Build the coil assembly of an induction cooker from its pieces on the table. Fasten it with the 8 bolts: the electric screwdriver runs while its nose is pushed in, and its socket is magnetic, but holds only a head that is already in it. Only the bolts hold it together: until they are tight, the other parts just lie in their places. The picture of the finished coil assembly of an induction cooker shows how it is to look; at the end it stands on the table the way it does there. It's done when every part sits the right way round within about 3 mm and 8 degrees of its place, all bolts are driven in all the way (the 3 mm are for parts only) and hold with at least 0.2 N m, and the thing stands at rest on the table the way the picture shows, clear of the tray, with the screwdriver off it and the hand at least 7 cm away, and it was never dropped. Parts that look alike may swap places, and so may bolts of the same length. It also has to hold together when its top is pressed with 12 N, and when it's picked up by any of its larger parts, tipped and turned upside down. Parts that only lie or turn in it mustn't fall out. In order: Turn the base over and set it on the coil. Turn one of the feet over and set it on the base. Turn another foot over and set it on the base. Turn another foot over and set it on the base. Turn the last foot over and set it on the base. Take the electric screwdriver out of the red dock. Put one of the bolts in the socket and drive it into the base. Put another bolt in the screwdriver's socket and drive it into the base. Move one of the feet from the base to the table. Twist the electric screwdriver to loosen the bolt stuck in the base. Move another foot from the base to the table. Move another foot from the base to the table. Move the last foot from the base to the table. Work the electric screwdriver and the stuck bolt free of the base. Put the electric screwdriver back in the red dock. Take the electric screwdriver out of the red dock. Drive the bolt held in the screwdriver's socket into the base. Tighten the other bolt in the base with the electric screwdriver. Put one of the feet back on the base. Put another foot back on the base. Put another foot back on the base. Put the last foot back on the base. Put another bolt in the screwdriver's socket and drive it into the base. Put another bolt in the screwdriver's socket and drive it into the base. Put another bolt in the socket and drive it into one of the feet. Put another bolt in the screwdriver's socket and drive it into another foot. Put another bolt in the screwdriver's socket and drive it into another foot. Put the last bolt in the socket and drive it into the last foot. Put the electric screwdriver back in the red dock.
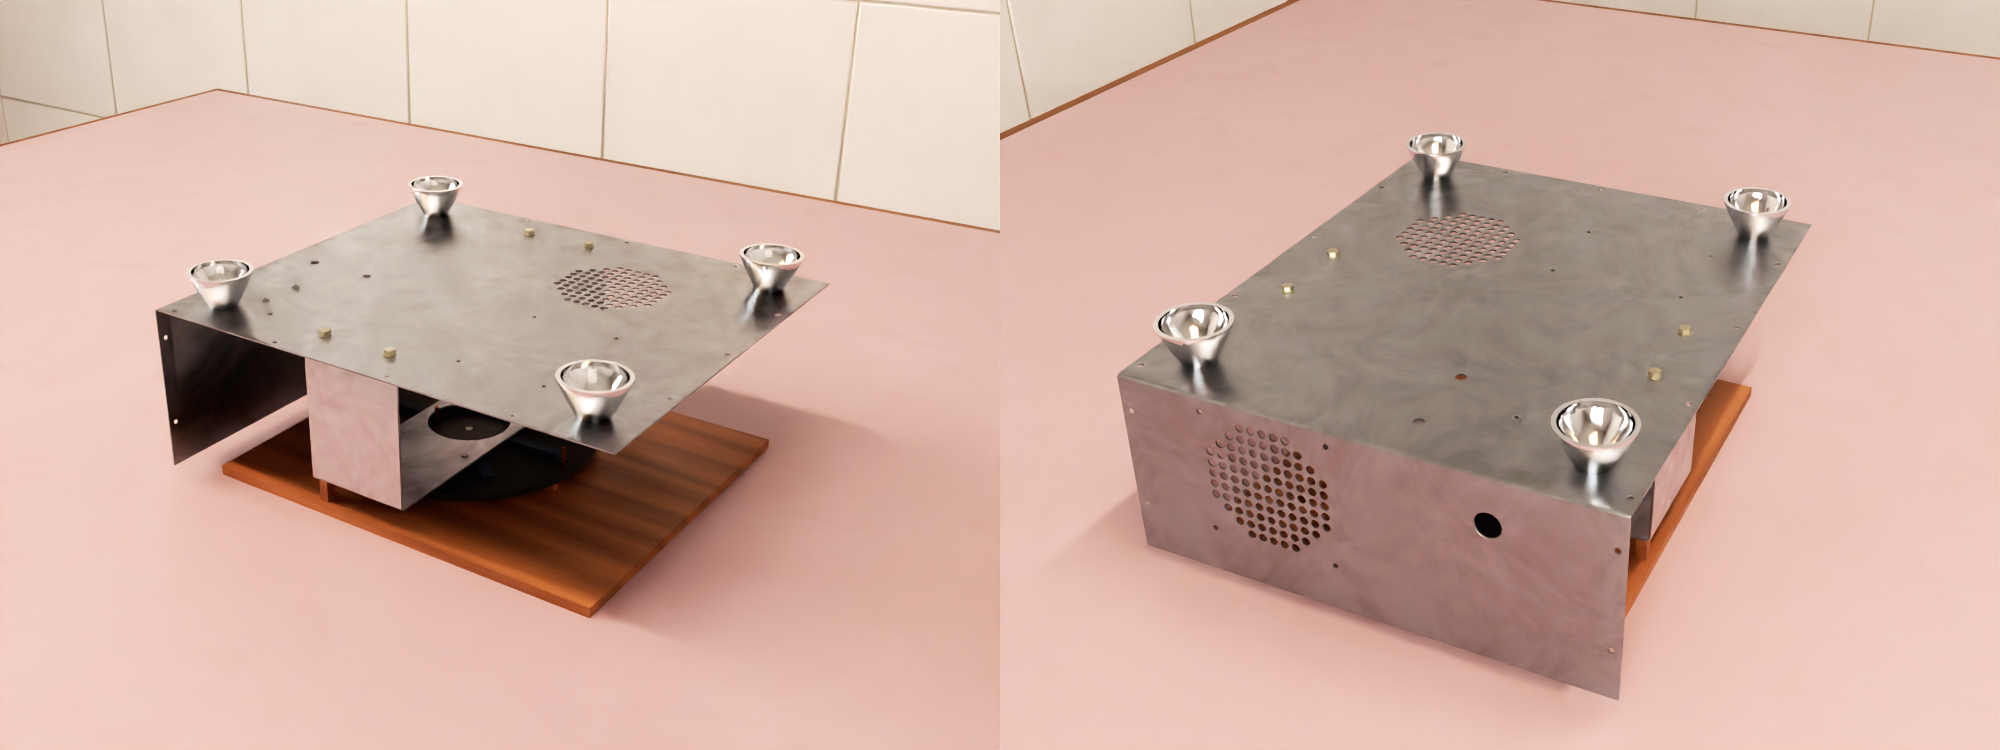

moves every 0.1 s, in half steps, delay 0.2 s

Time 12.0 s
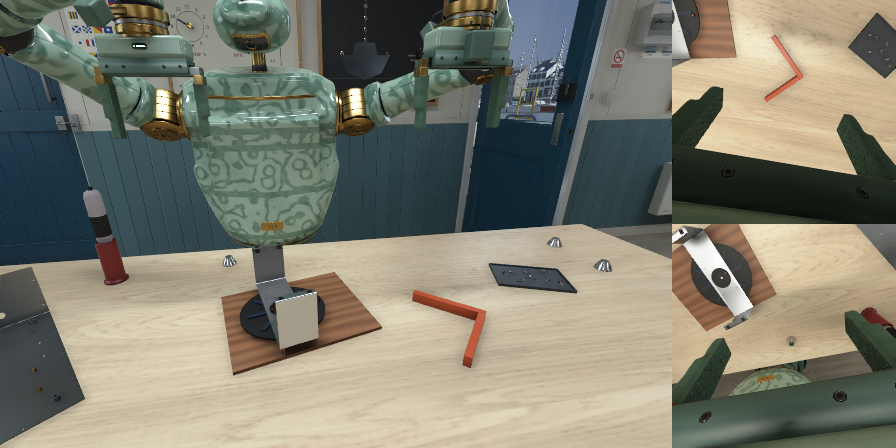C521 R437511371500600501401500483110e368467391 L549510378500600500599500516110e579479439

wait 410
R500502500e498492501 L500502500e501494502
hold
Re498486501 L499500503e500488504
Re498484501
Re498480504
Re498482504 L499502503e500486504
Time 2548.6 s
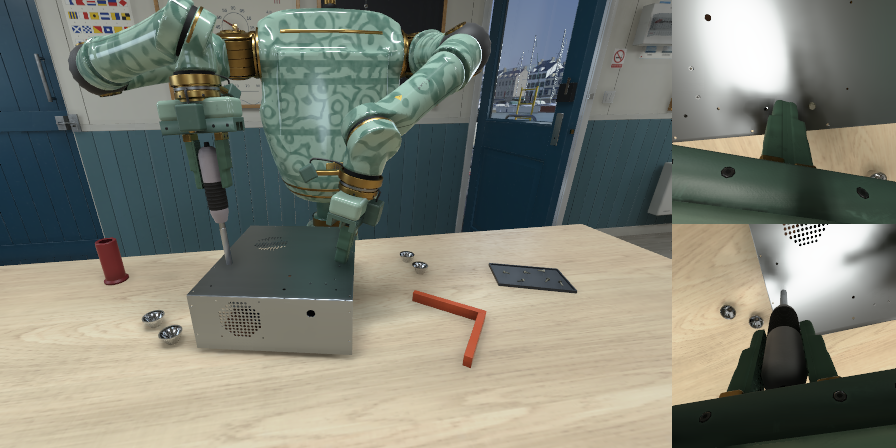C521 R453531373504600496600496496031e390483413 L503565374480598507535500594000e561478414

hold
hold
hold
hold
hold
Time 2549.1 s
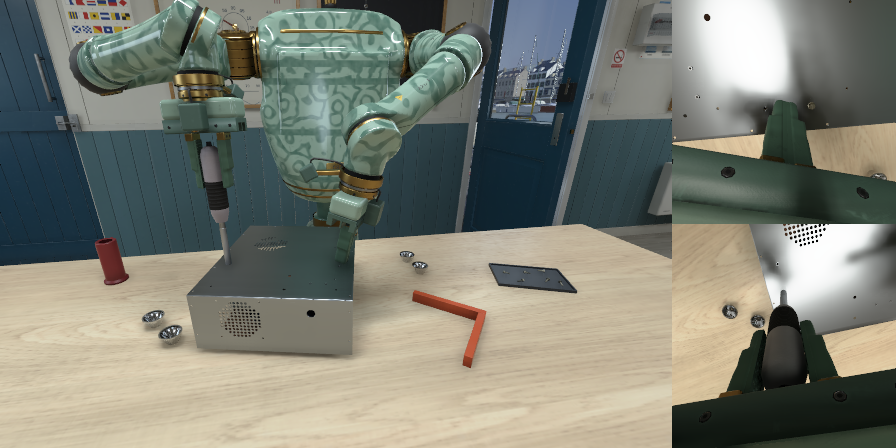C521 R453531373502600497600497494031e390483413 L503565374480598507535500594000e561478414

hold
R504504495
hold
hold
hold
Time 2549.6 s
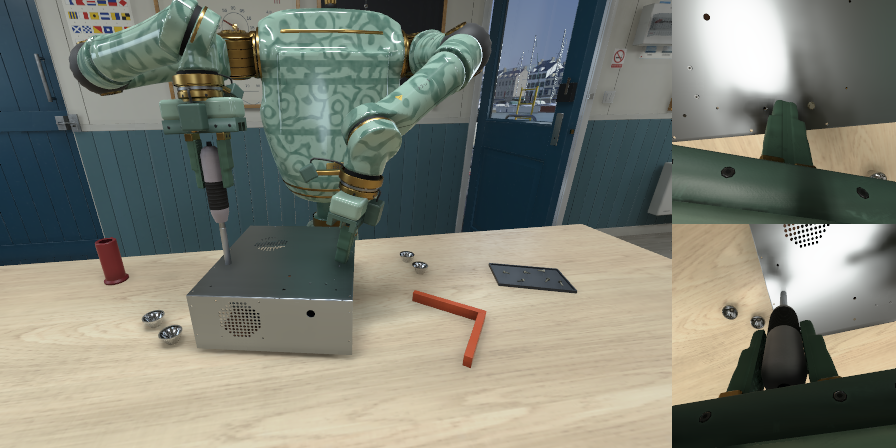C521 R453531373502600498600498494031e390483412 L503565374480598507535500594000e561478414

hold
hold
hold
hold
hold
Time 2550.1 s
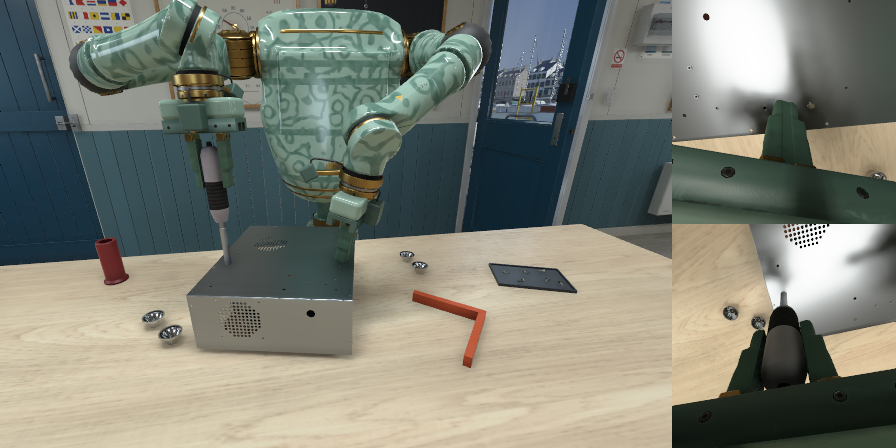C521 R453531373502600498600498494031e391483412 L503565374480598507535500594000e561478414

hold
hold
hold
hold
hold
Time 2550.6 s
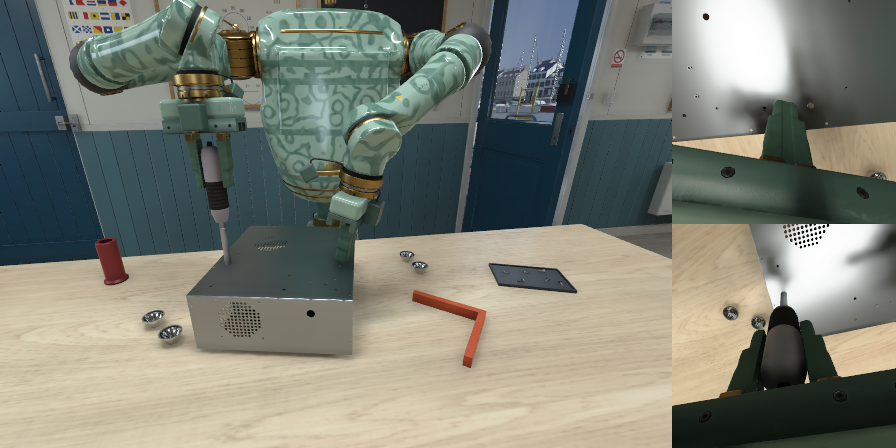C521 R453531373503600498600497494031e390483413 L503565374480598508535500594000e561478414

R503504493503500489500
hold
hold
hold
hold
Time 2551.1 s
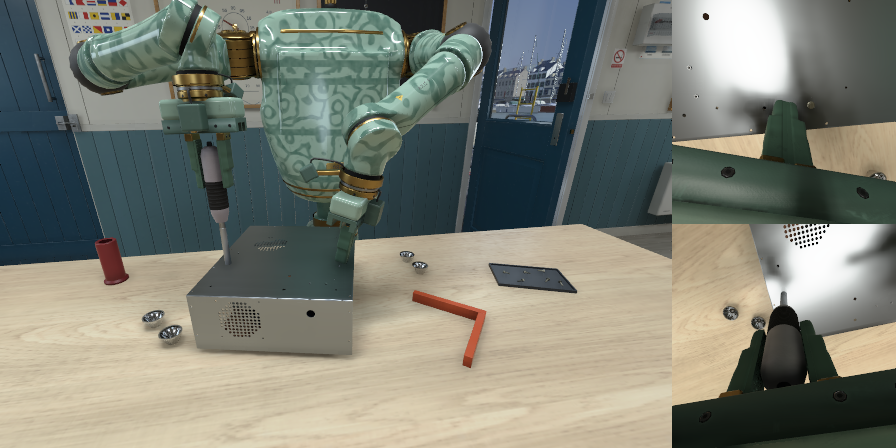C521 R453531373502600498600498495031e391483412 L503565374480598507535500594000e561478414

hold
hold
hold
hold
hold
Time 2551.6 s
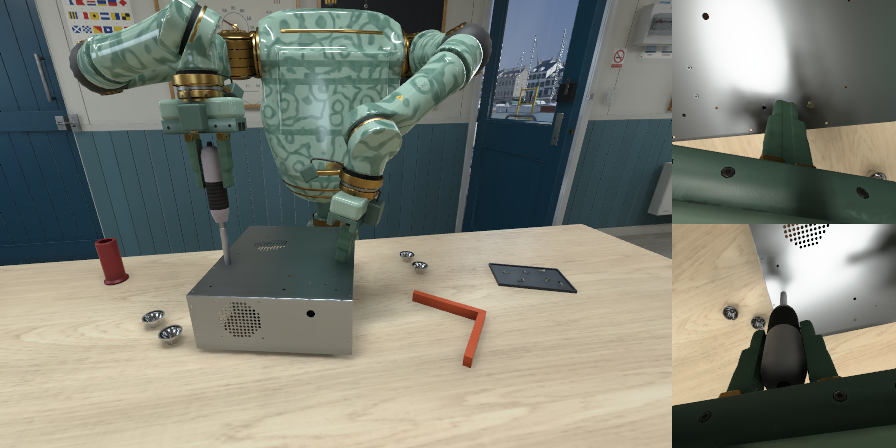C521 R453531373502600498600498495031e391483412 L503565374480598508535500594000e561478414

hold
R502504496503502489490
R502504496502502487490
R502506496502500487507
hold
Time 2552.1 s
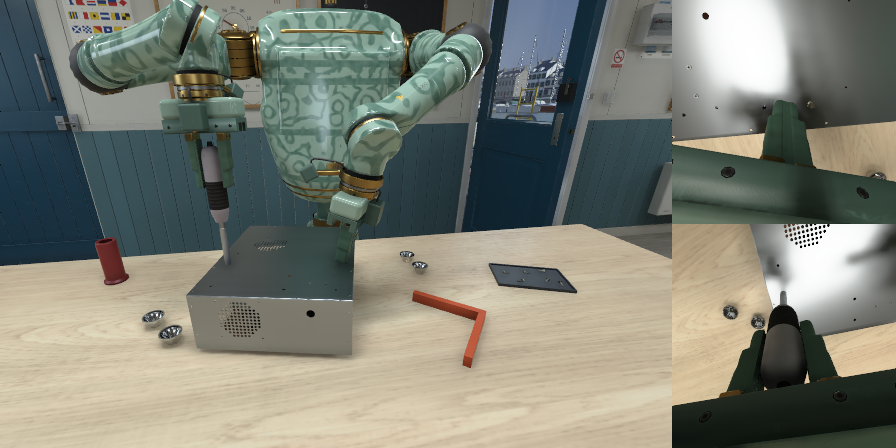C521 R453531373502600498600498495031e391483412 L503565374480598508535500594000e561478414

hold
hold
R498506497502502492500
hold
R497502499
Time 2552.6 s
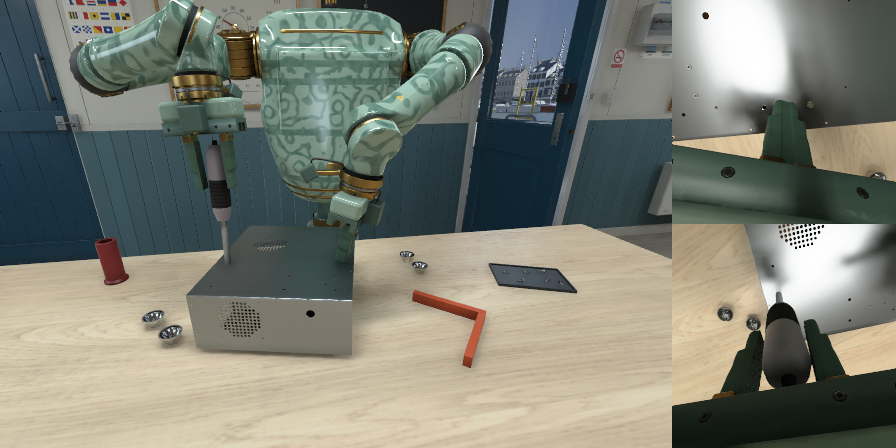C521 R454531372506600498600494495039e390484413 L503565374480598508535500594000e561478414

hold
hold
hold
hold
hold
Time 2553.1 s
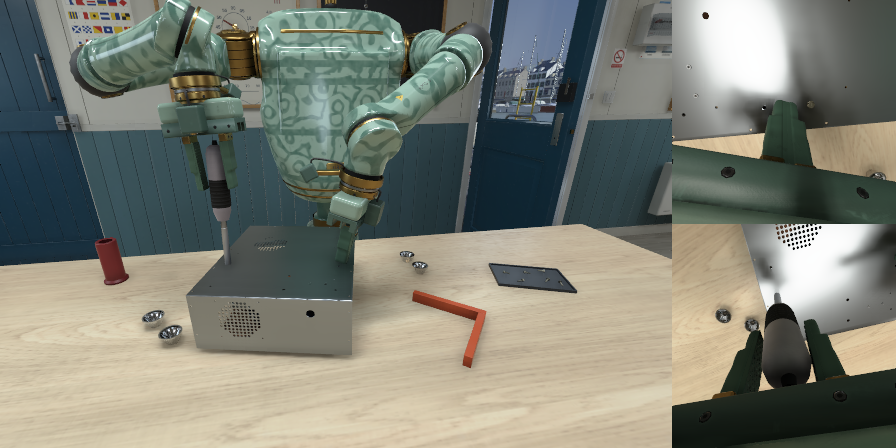C521 R454531372507600499600493495039e390484413 L503565374480598508535500594000e561478414

hold
hold
hold
hold
hold
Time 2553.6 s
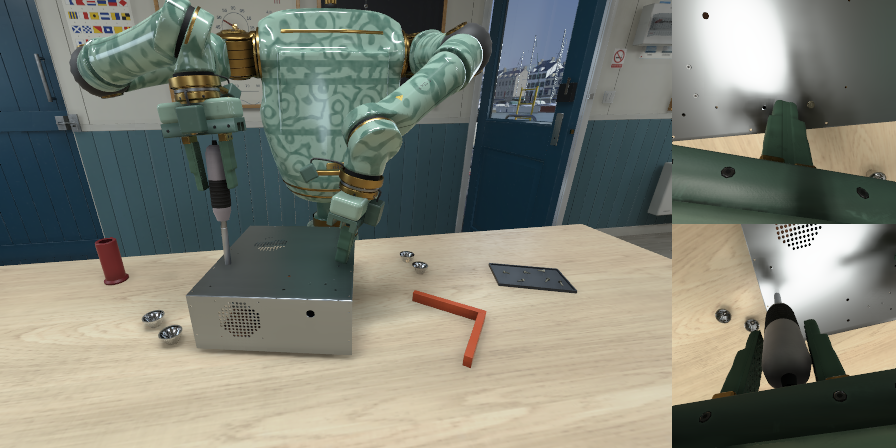C521 R454531372507600499600493495039e390484413 L503565374480598508535500594000e561478414

hold
hold
hold
hold
hold
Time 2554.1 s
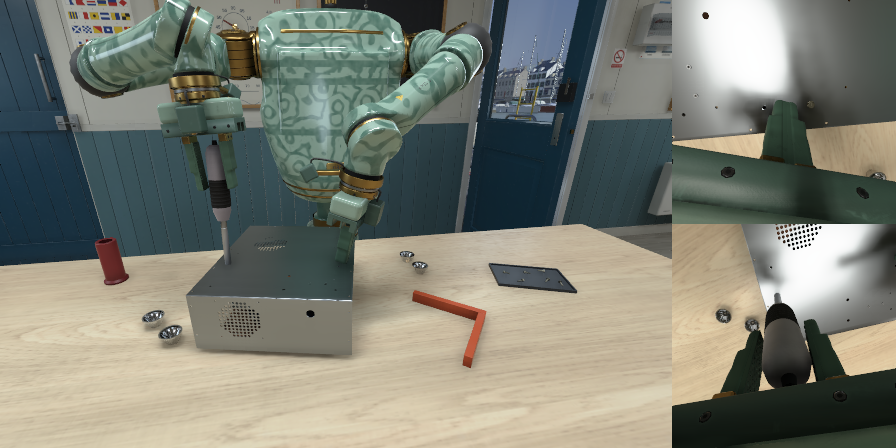C521 R454531372507600499600493495039e390484413 L503565374480598508535500594000e561478414

hold
hold
hold
hold
hold
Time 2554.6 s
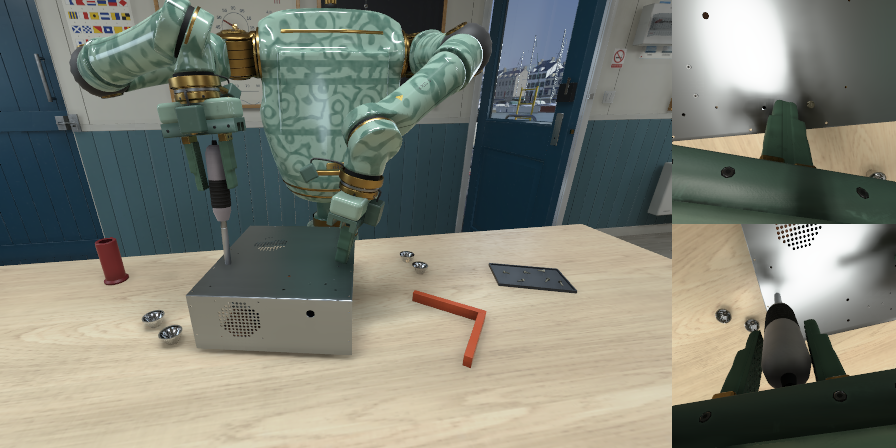C521 R454531372507600499600493495039e390484413 L503565374480598508535500594000e561478414

hold
hold
hold
hold
hold
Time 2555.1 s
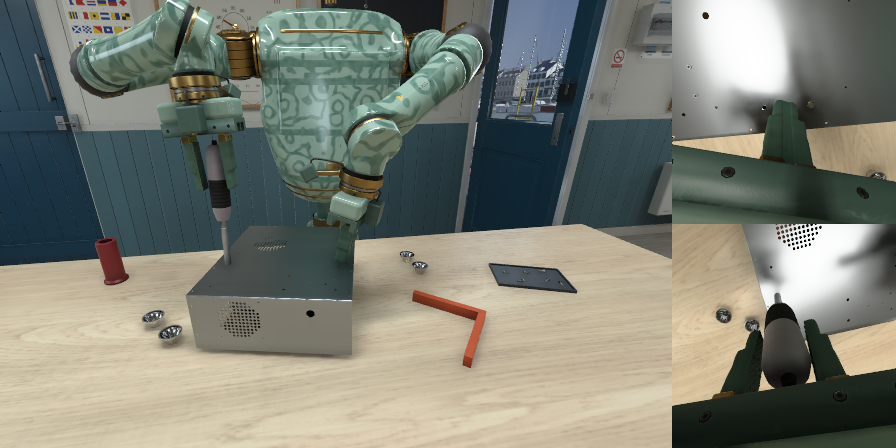C521 R454531372507600499600493495039e390484413 L503565374480598508535500594000e561478414

hold
hold
hold
hold
hold
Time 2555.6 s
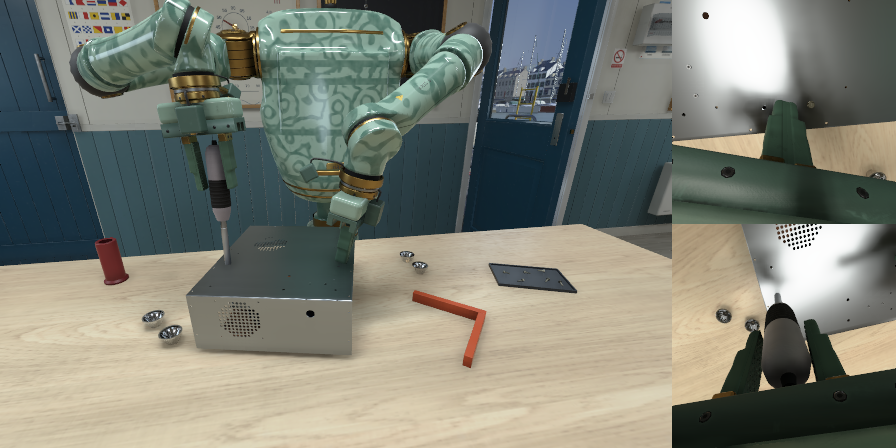C521 R454531372507600499600493495039e390484413 L503565374480598508535500594000e561478414

hold
hold
hold
hold
hold
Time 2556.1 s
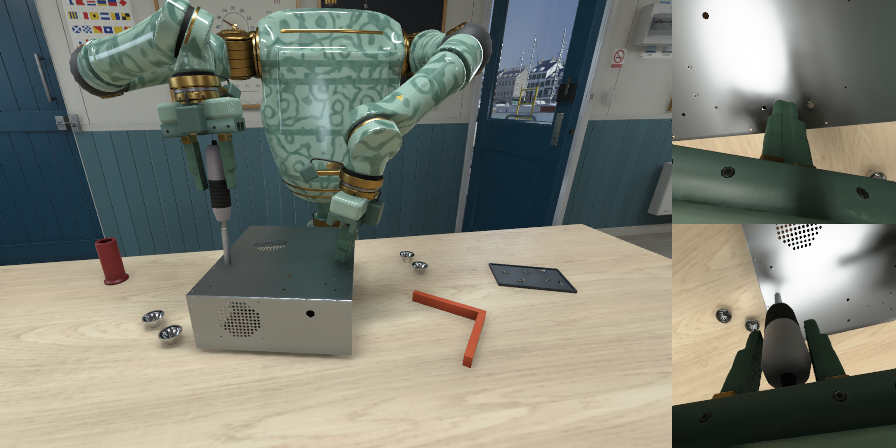C521 R454531372507600499600493495039e390484413 L503565374480598508535500594000e561478414

hold
hold
hold
hold
hold
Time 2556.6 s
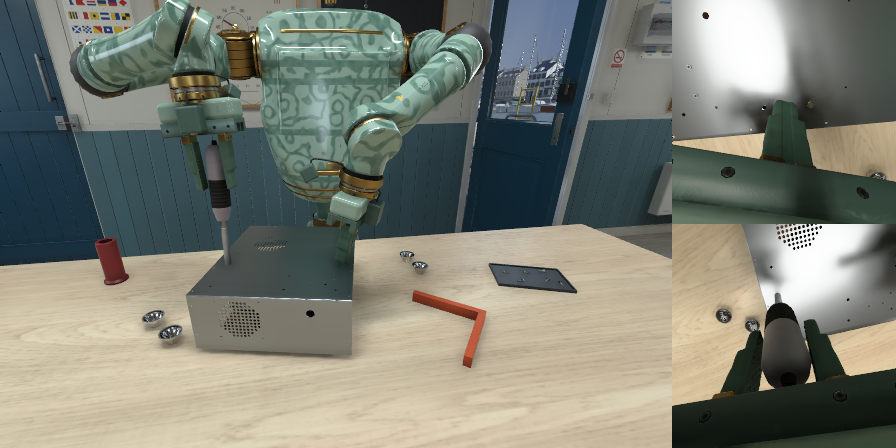C521 R454531372507600499600493495039e390484413 L503565374480598508535500594000e561478414

hold
hold
hold
hold
hold
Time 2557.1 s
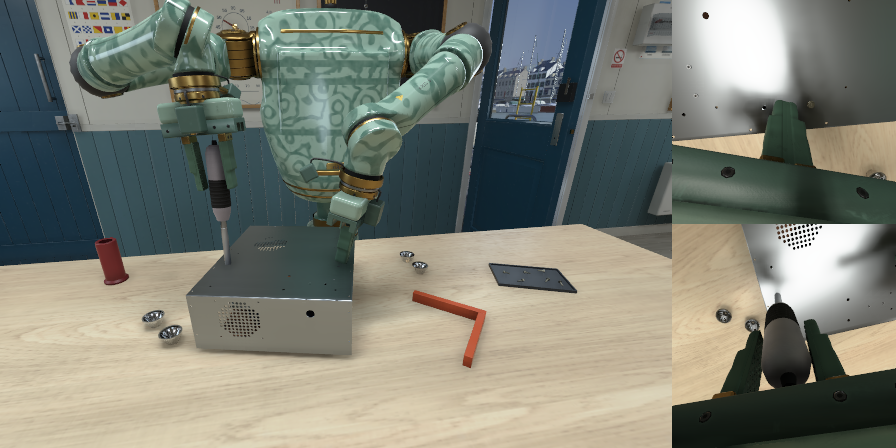C521 R454531372507600499600493495039e390484413 L503565374480598508535500594000e561478414

hold
hold
hold
hold
hold
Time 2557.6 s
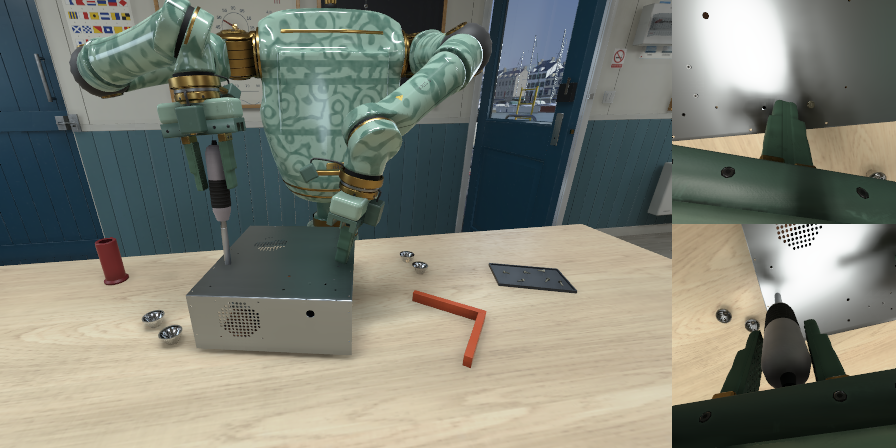C521 R454531372507600499600493495039e390484413 L503565374480598508535500594000e561478414

hold
hold
hold
hold
hold
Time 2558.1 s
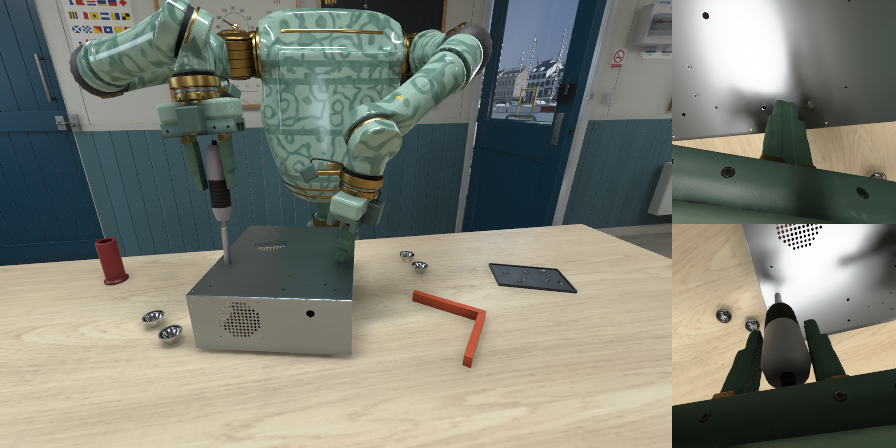C521 R454531372507600499600493495039e390484413 L503565374480598508535500594000e561478414

hold
hold
hold
hold
hold
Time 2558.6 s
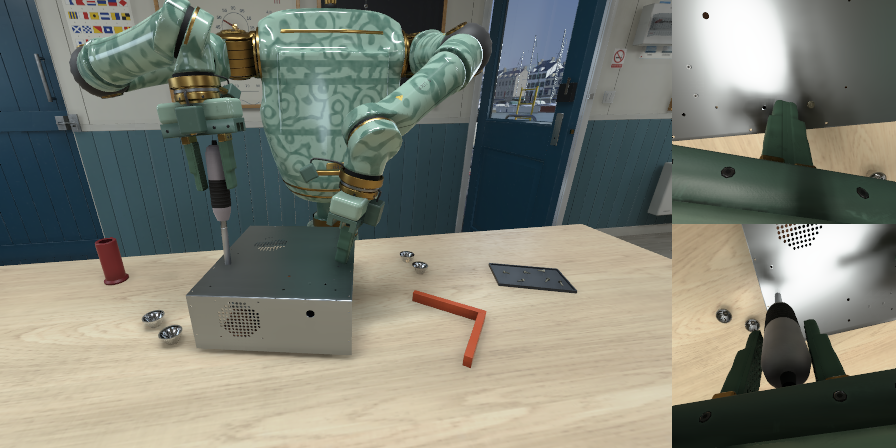C521 R454531372507600499600493495039e390484413 L503565374480598508535500594000e561478414

hold
hold
hold
hold
hold
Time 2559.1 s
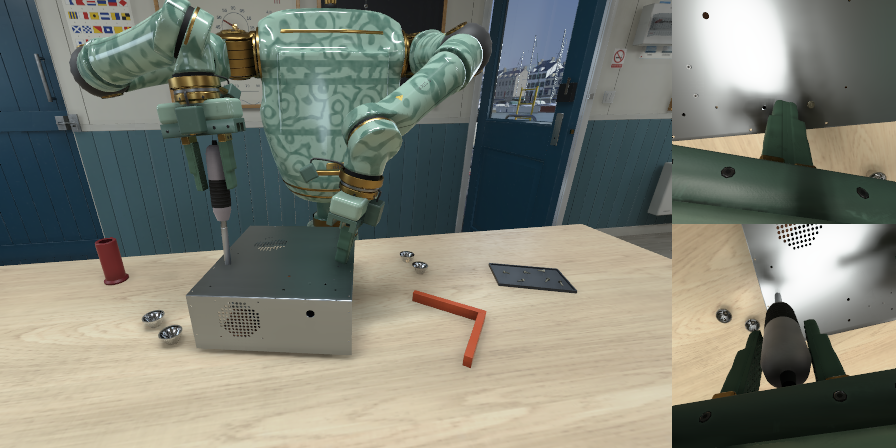C521 R454532372507600499600493495039e390484413 L503565374480598508535500594000e561478414

hold
hold
hold
hold
hold
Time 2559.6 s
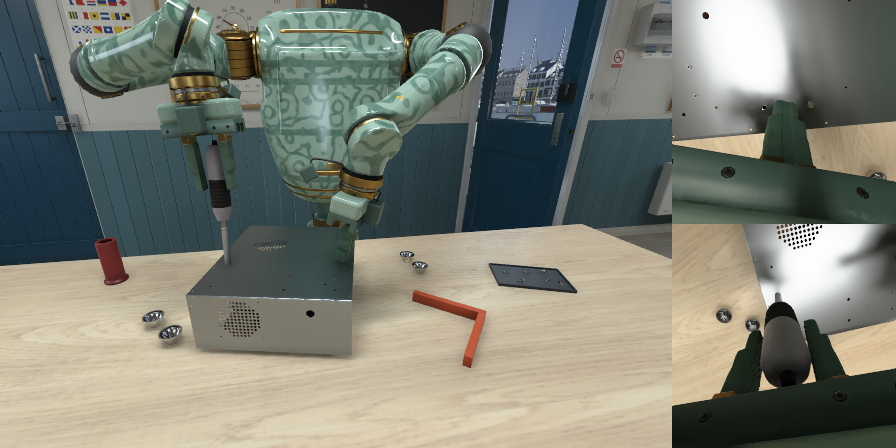C521 R454532372507600499600493495039e390484413 L503565374480598508535500594000e561478414

hold
hold
hold
hold
hold
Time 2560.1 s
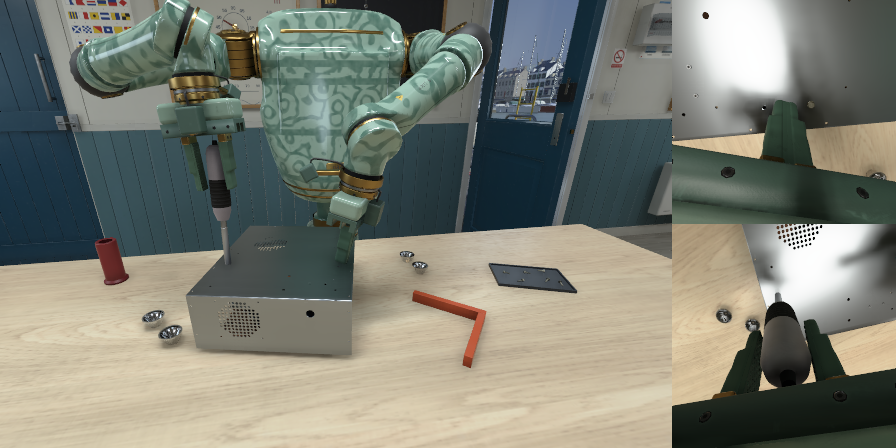C521 R454532372507600499600493495039e390484413 L503565374480598508535500594000e561478414

hold
hold
hold
hold
hold
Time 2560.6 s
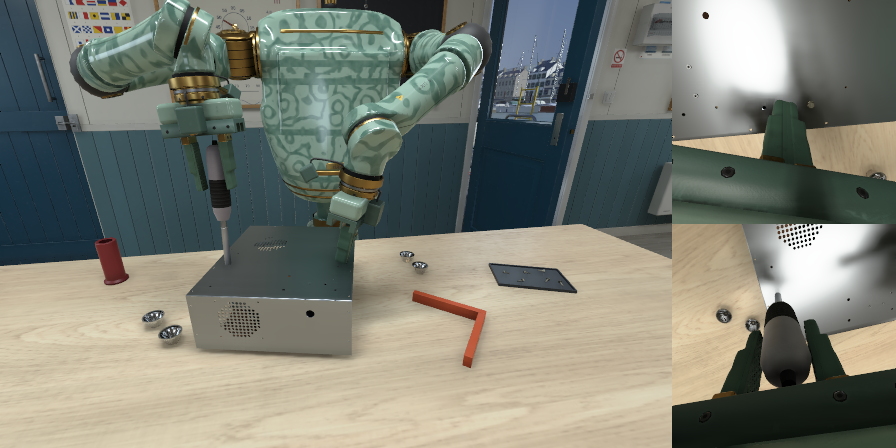C521 R454532372507600499600493495039e390484413 L503565374480598508535500594000e561478414

hold
hold
hold
hold
hold
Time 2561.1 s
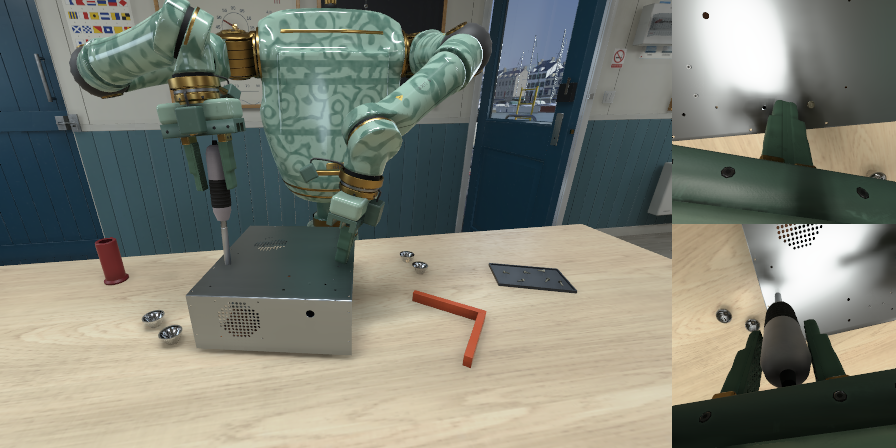C521 R454532372507600499600493495039e390484413 L503565374480598508535500594000e561478414

hold
hold
R497500499500500500521
hold
hold
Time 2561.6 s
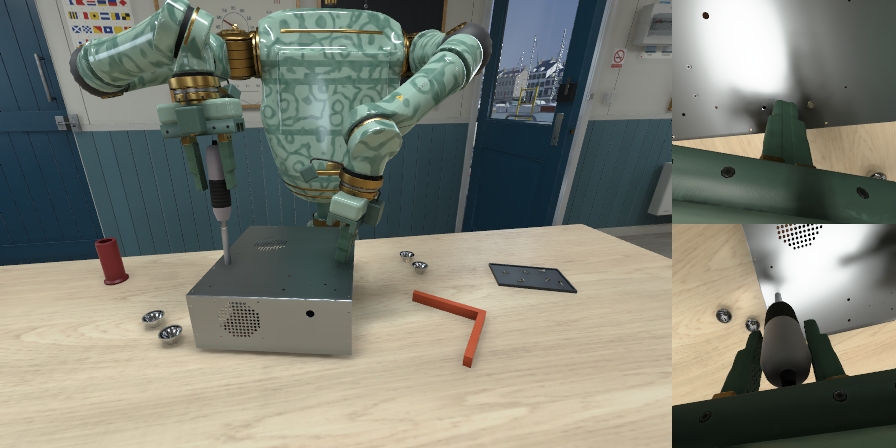C521 R453532372507600499600493495039e390484413 L503565374480598508535500594000e561478414

hold
R503500501
R501500502498500501500
R500500504496500505500
R500500507495500508500
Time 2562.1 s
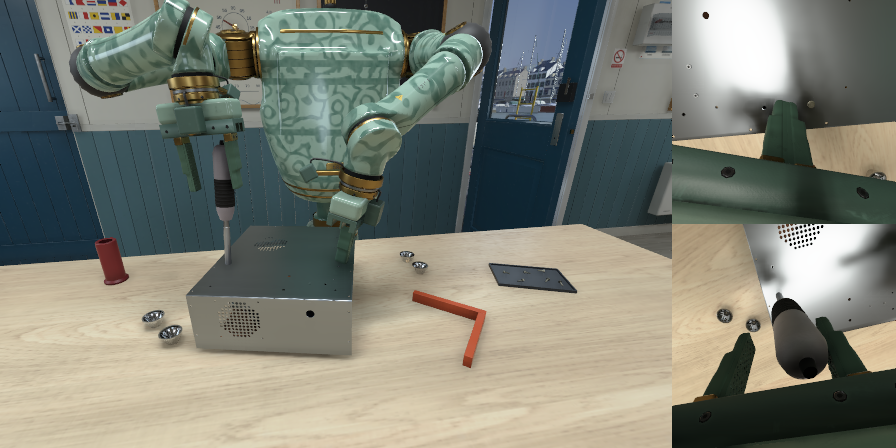C521 R453532373506600498600494495060e390484413 L503565374480598508535500594000e561478414

R500500507496500509500
R499500505497502507500
R499500503498502504500
R499502503499500503500
R500500500
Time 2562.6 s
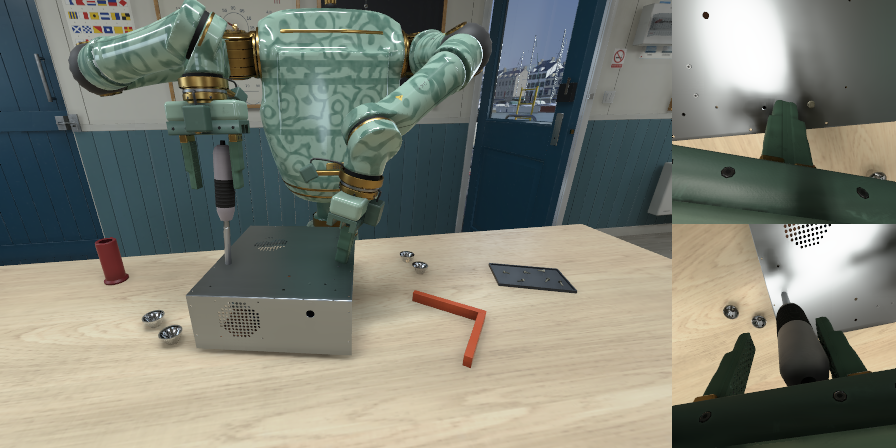C521 R453532374500600494600499494060e390483413 L503565374480598508535500594000e561478414

hold
hold
hold
hold
hold
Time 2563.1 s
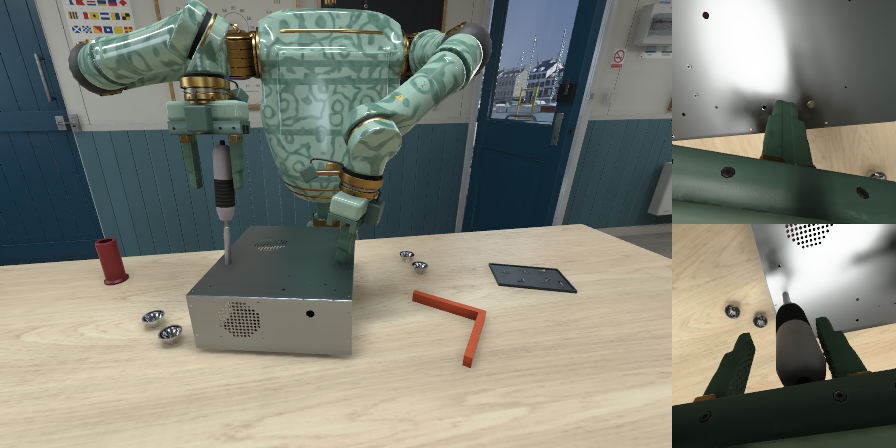C521 R453532374500600494600500494060e390483413 L503565374480598508535500594000e561478414

hold
hold
hold
hold
hold
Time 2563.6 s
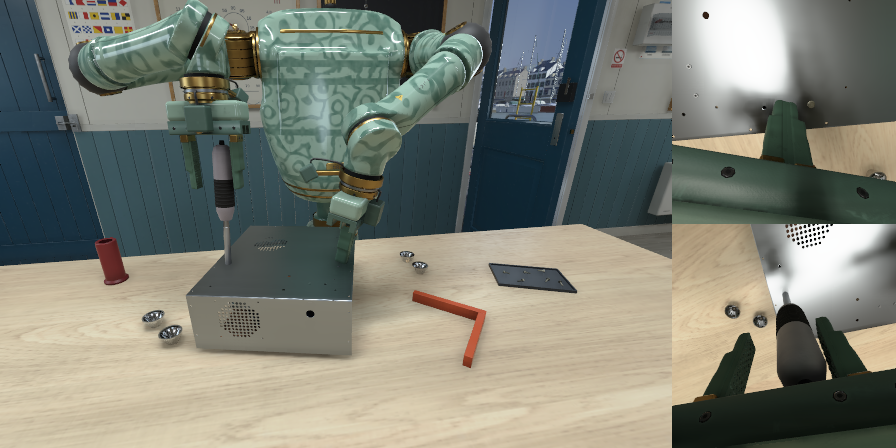C521 R453532374500600494600500494060e390483413 L503565374480598508535500594000e561478414

hold
hold
hold
hold
hold
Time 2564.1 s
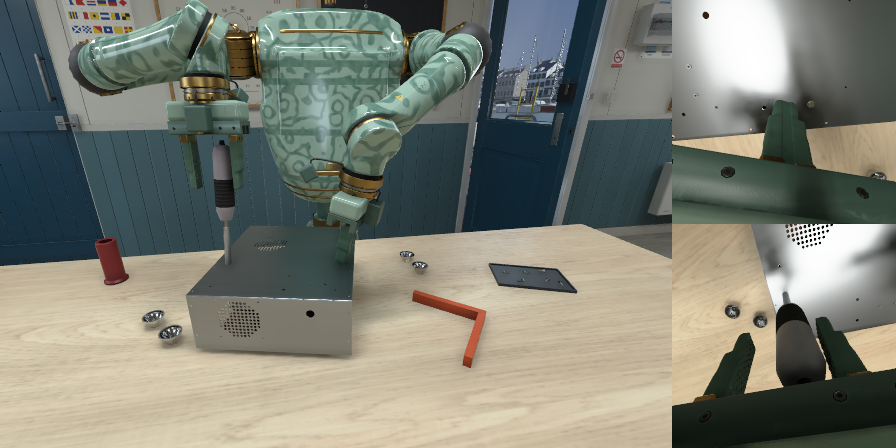C521 R453532374500600494600500494060e390483413 L503565374480598508535500594000e561478414

hold
hold
hold
hold
hold
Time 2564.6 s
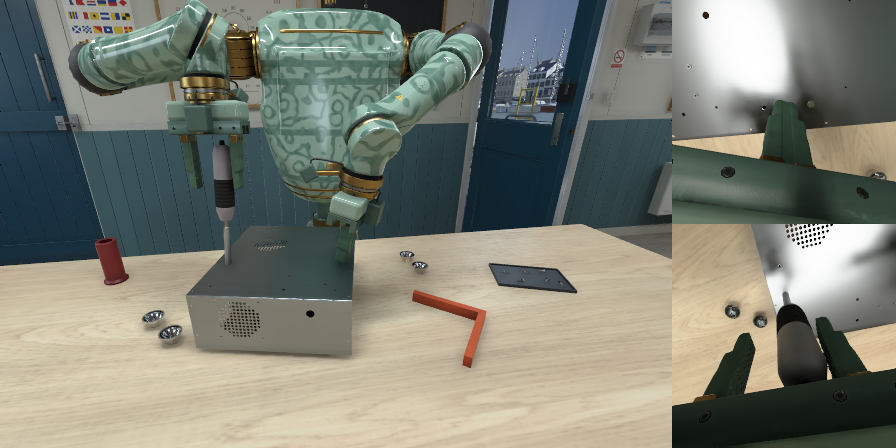C521 R453532374500600494600500494060e390483413 L503565374480598508535500594000e561478414

hold
hold
hold
hold
hold
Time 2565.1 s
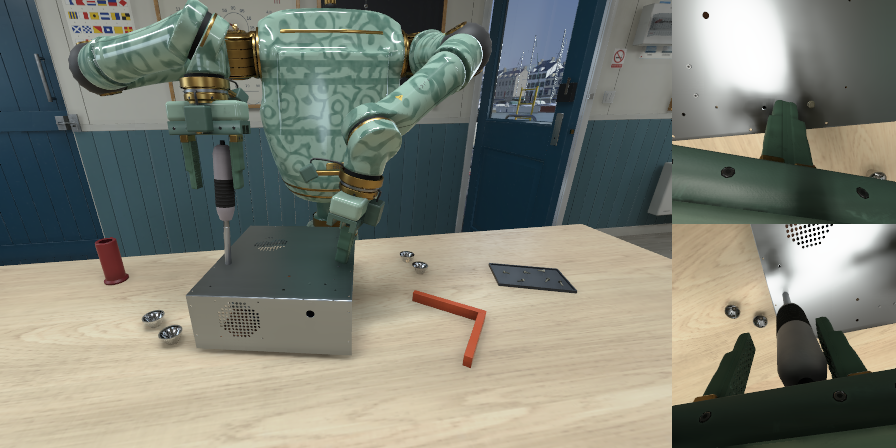C521 R453532374500600494600500494060e390483413 L503565374480598508535500594000e561478414

hold
hold
hold
hold
hold
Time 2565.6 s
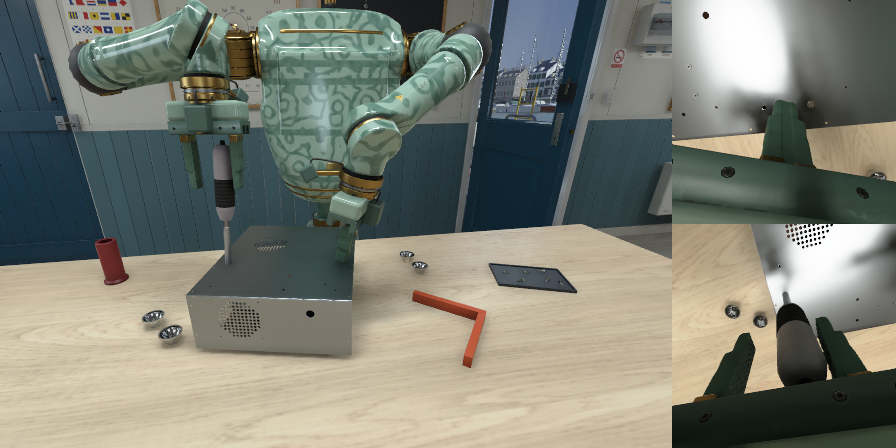C521 R453532374500600494600500494060e390483413 L503565374480598508535500594000e561478414

hold
hold
hold
hold
R500500500500500500495
